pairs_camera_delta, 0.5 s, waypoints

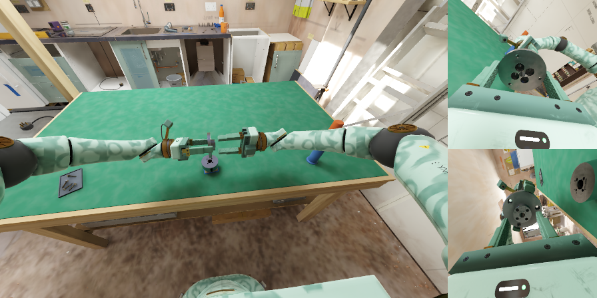R -9 -14 528, -99 8 -8, 0 67 74, 56. L -52 -14 528, 99 -8 8, 10 30 -95, 90. Base. Camera 553, 0 -67 -74

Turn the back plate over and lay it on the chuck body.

R: position x=+35 y=+81 z=-32 rotation rx=-2.1 ry=-3.7 rz=-0.3 | L: position x=+6 y=+13 z=+12 rotation rx=-17.2 ry=-22.3 rz=-0.8 grip=-10 | base forward=+0 left=+0 turn_left=+0.0
